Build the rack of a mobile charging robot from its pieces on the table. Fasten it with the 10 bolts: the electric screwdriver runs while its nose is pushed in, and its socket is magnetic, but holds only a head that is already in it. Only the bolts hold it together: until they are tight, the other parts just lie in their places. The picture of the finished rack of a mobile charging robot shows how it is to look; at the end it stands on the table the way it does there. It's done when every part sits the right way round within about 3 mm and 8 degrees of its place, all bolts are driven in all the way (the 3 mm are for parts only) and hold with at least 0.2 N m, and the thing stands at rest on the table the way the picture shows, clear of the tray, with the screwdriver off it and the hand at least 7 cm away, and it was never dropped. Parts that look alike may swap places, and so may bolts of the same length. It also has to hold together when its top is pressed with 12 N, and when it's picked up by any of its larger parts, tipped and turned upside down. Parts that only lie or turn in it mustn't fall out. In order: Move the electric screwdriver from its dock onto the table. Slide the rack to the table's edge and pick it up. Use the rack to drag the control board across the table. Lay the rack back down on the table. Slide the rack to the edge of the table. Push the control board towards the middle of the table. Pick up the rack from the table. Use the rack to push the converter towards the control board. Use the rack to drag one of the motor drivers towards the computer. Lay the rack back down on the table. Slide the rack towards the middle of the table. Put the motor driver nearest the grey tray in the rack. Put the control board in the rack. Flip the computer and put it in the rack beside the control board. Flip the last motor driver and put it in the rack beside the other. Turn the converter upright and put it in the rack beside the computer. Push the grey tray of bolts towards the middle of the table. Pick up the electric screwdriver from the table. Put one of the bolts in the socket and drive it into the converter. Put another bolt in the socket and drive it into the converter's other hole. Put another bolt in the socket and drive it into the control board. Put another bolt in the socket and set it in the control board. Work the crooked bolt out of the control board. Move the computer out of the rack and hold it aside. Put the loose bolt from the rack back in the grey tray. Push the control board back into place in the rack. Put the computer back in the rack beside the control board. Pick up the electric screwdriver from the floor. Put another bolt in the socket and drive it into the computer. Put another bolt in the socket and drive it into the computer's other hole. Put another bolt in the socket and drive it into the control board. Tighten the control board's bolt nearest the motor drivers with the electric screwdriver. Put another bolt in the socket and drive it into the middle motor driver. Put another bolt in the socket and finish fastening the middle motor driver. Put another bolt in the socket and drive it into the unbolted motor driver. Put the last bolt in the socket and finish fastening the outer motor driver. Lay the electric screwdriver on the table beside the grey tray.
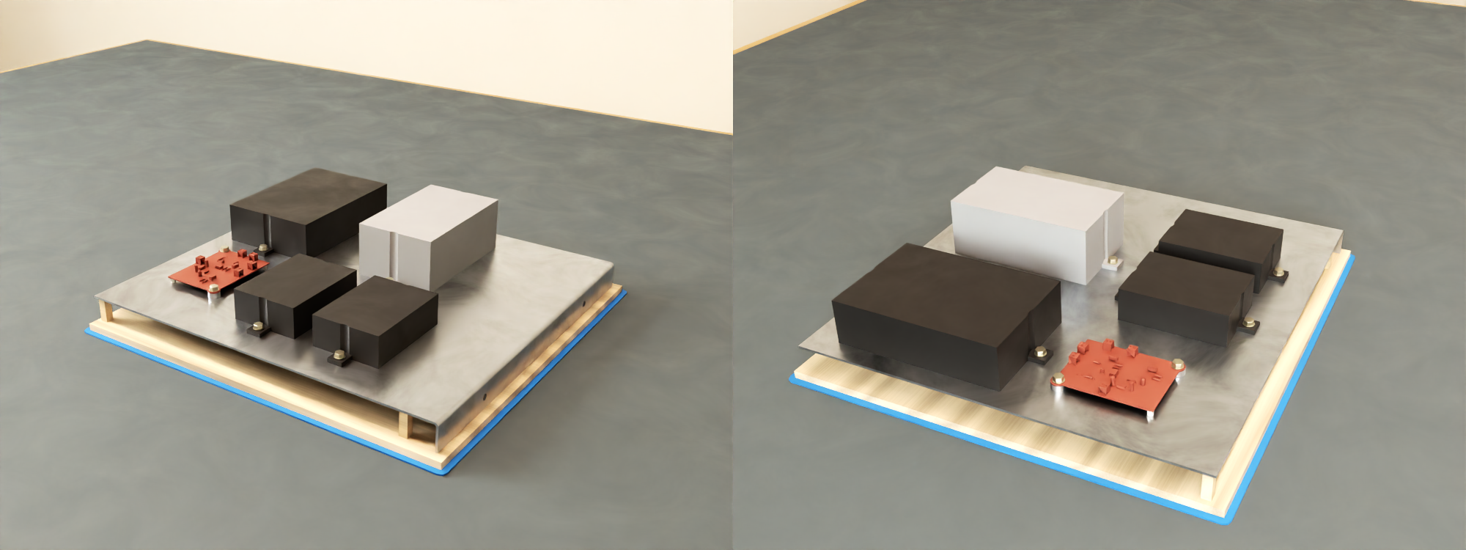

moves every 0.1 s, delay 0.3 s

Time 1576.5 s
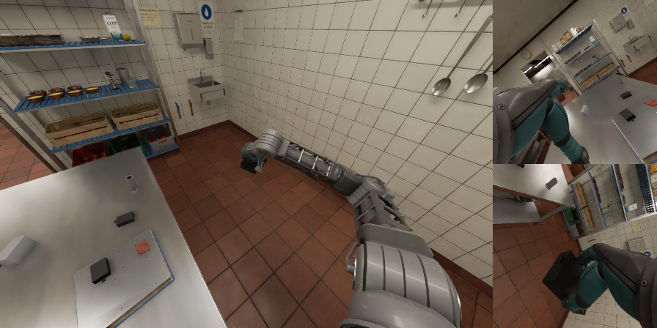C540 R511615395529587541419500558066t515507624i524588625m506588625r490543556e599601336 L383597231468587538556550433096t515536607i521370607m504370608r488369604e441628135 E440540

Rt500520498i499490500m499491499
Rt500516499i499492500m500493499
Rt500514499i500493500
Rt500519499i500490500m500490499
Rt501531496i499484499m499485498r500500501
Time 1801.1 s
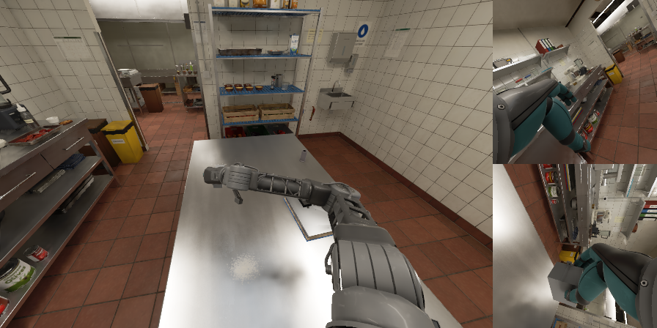C536 R468615385501557582400500501033t516522624i524569625m507569626r490543556e579607345 L384598207462586533566550445082t515502624i523404626m506405626r490460566e457600101 E431537

B499499499
B495497493
B489494484
Ri499487497 B481490472
B474485462
Rt502527492 B467479452
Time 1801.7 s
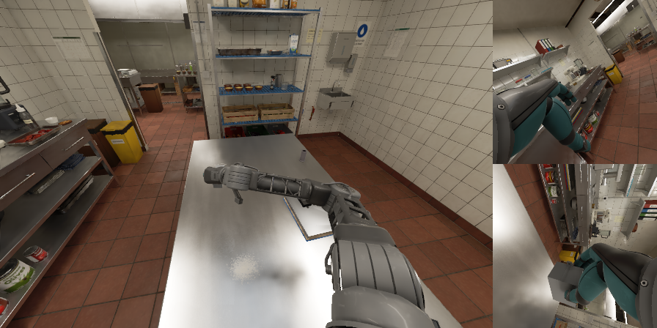C536 R469615385501557582400500502033t516522624i524569625m507569626r490543556e580607345 L384598207462586533566550444082t515502624i523404626m506405626r490460566e457600101 E431537

Rm499487495 B462474443
Rt501525493 B457469435
B453463429
B451457424
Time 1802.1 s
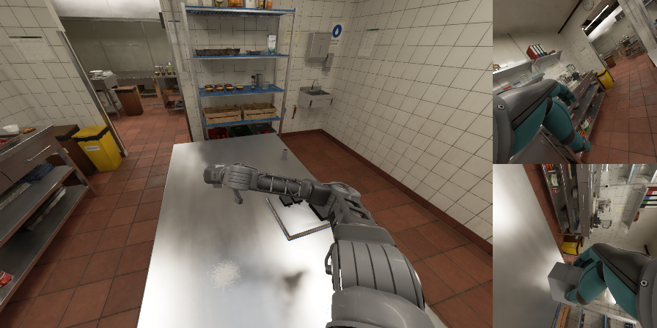C537 R473616388503558582400500504033t516522624i524569625m507570626r490543556e583607346 L385599212462587533565550443082t515502624i523404626m506405626r490460566e455600104 E431537

B451452419
B452448416
B454444415
B457441416
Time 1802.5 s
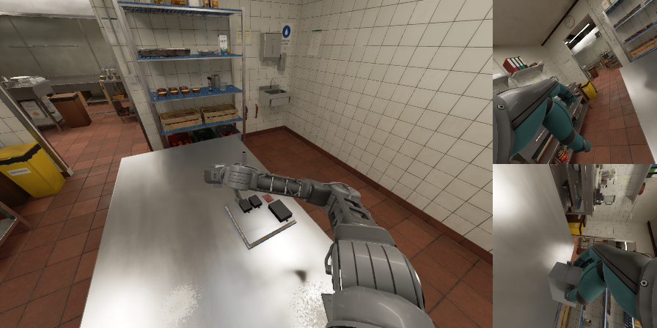C536 R475615391504558582400500505033t516522624i524569625m507570626r490543556e585607346 L384598216463587534564550442082t515502624i523404626m506405626r490460566e451600107 E431537

B462440418
Rt502526493 B468441421
B473444425
B478447431
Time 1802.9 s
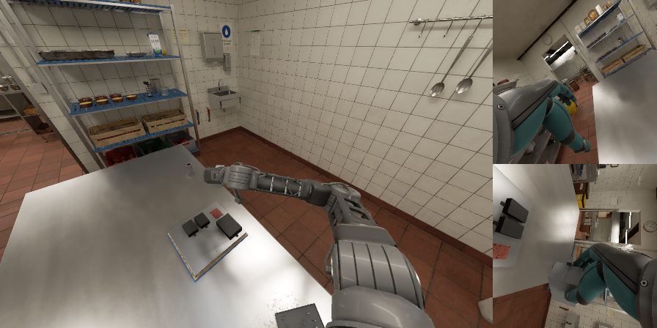C536 R473620386503558582400500504033t516522624i524569625m507570626r490543556e583611343 L384603210463587533565550443082t515502624i523404626m506405626r490460566e453605102 E431537

B484452438
Rt501525493 B488459447
Ri498488497 B491466456
B495474465
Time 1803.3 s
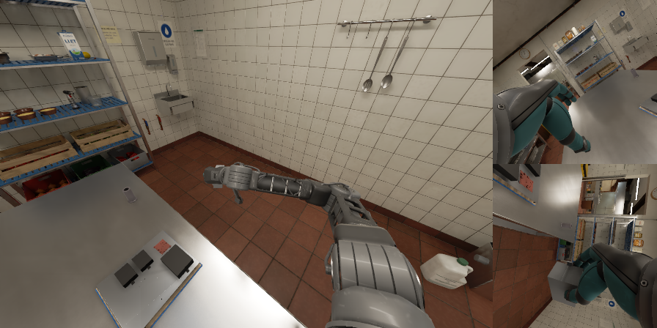C536 R476613388502558582400500503033t516522624i524569625m507569626r490543556e586604346 L388596211463587533565550443082t515502624i523404626m506405626r490460566e458597104 E430537

Rt502526493i498487497 B497482476
Rt502527492i498487496 B498490487
hold
hold
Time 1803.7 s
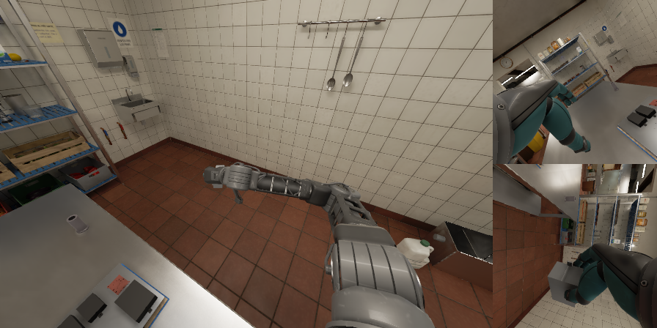C537 R476616387502558582400500503033t516522624i524569625m507569626r490543556e585607344 L388599210462587533566550443082t515502624i523404626m506405626r490460566e458601102 E430537

Rt502528491i498486496m499486494
R500499501501500500500t502530490i498485496m499485494
R501499501t502531490
Rt502532490i498484496m499484494
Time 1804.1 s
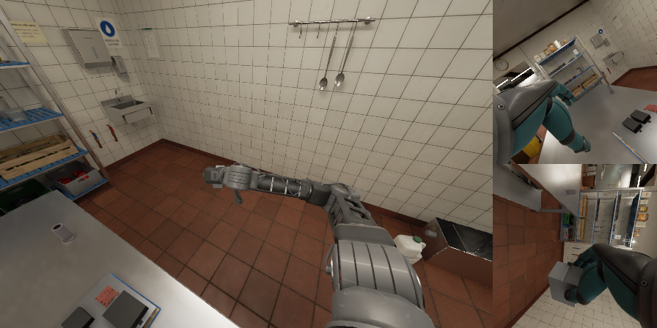C537 R469618385501558582400500501033t516522624i524569625m507569626r490543556e580609345 L384601207462587532566550444082t515502624i523404626m506405626r490460566e456602101 E430537

hold
Rt502531490
Rt502529491i499485496m499485494
Rt501527491i499486496m500486494
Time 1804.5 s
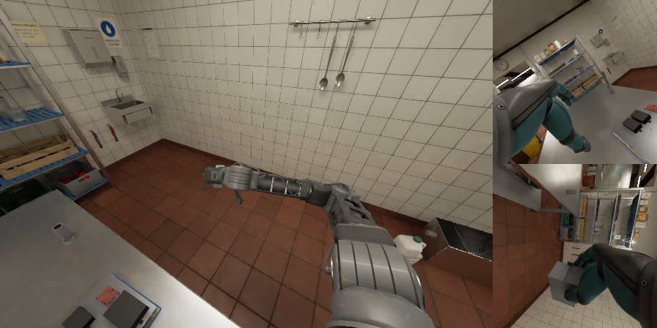C537 R469618385501557582400500501032t516522624i524570625m506569626r490543556e580609345 L384601207462586533566550444082t515502624i523404626m506405626r490460566e456602101 E430537

Rt501526492m500487495
Ri498487497
hold
hold
Rt501526493
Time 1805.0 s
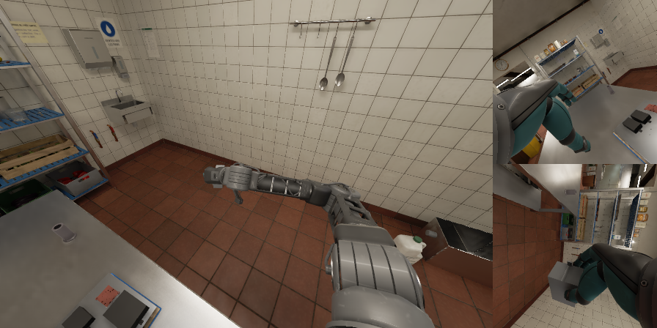C537 R469618385501557582400500501032t516522624i524569625m507569626r490543556e580609345 L384601207462586533566550444082t515502624i523404626m506405626r490460566e457602101 E431537

Rt501525493
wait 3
Rt501526492
hold
hold
Rt501527492i498486496m499486495
Rt501528492
hold
hold
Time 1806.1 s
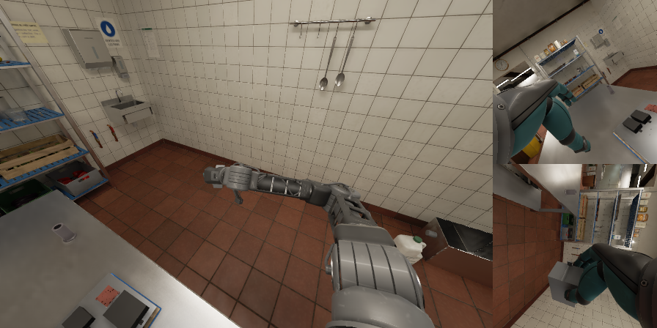C537 R469618385501557582400500501033t516522624i524570626m507569626r490543556e580609345 L384601207462586533566550444082t515502624i523404626m506405626r490460566e457602101 E431537

Ri499486496
hold
hold
Rt501527492
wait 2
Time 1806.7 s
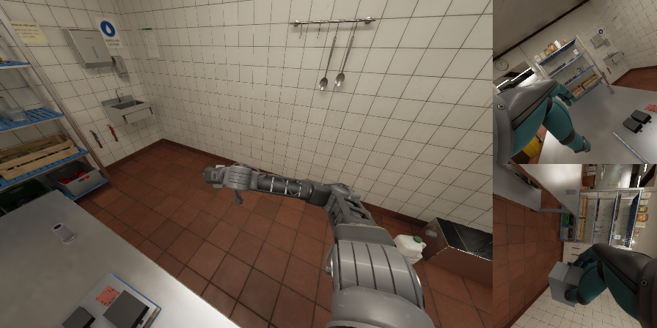C537 R469618385501557582400500501032t516522624i524569625m506569626r490543556e580609345 L384601207462586533566550444082t515502624i523404626m506405626r490460566e457602101 E431537

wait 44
Li500499500r500500501
Lt500504500i499496500m500497500r500501512
Rt500527492 Lt500507500i498492499m499493500r499492536
Lt500509499i498492499m498490500r497458553
Lr498441542
Rt501527492 Lr499445518
Li500499500r500473501
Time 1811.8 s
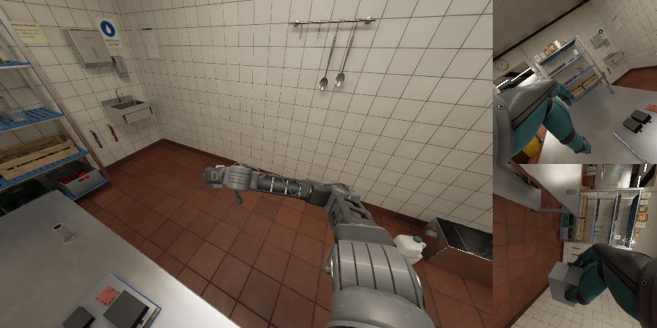C537 R469618385501557582400500501032t516522624i524569625m506569626r490543556e580609345 L384601207462586533566550444091t515506624i522400625m506402626r490461581e457602101 E431537

Rt502527492m500486494 Lr500487498
hold
Rm499486494
hold
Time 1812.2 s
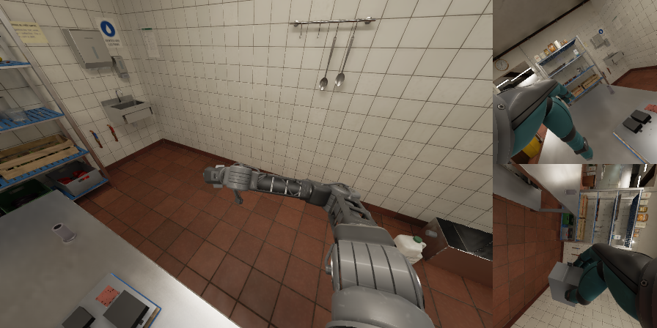C537 R469618385501557582400500501032t515522624i524569625m506569626r490543556e580609345 L384601207462586533566550444096t515512623i521394624m504394626r488399623e457602101 E431537

hold
hold
Rt502528491
hold
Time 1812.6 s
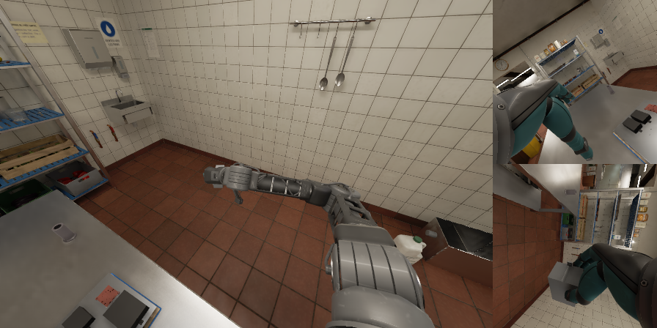C537 R469618385501557582400500501032t515522624i524569625m506569626r490543556e580609345 L384601207462586533566550444096t515512623i521395624m504394626r488393622e457602101 E431537

Rt502529491
Ri498486496
Rm499485494
hold
hold
hold
Rm500486494
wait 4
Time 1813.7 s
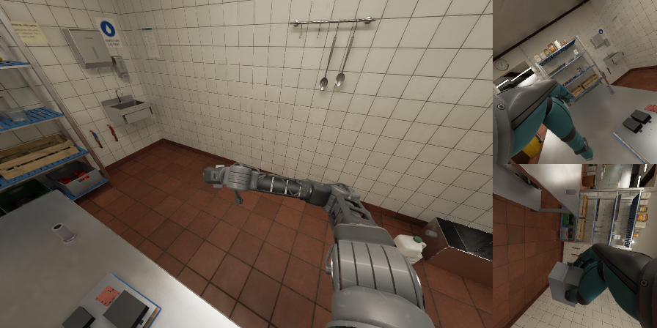C537 R469618385501557582400500501032t515522624i524569625m506569625r490543556e580609345 L384601207462586533566550444096t515512623i521395624m504394626r488393622e457602101 E431537

Rt502528491
hold
hold
Rt503529491
Rm499485494
Rt502530491
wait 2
Rt502529491
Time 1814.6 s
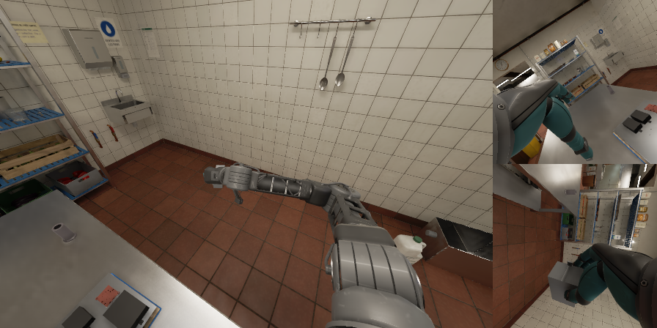C537 R469618385501557582400500501032t516522624i524569625m506569625r490543556e580609345 L384601207462586533566550444096t515512623i521395624m504394626r488393622e457602101 E431537

Rm499486494
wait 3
E505501
E523505
E551511
Rt501529491 E585519
E616527
E640532
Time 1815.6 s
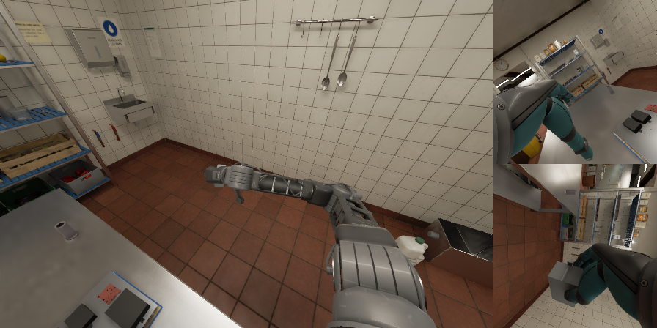C537 R470618386502557582400500502032t516522624i524569625m506569625r490543556e581609344 L384601208462586533566550444096t515512623i521395624m504394626r488393622e455602101 E432537

E652535
E653535
E641532
E618527
